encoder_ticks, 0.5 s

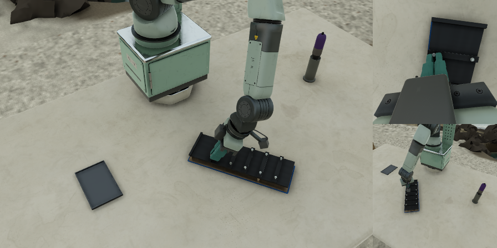R joints -26 61 -28 106 14 35 123, 403 -61 47, -25 -32 -91, -80 61 1, 6. Camera 944 -500 898, -59 36 -72, 53 85 -1
1749,2747,1734,3249,2203,2445,3450,6

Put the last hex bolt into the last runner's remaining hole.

1751,2752,1736,3245,2204,2444,3450,0
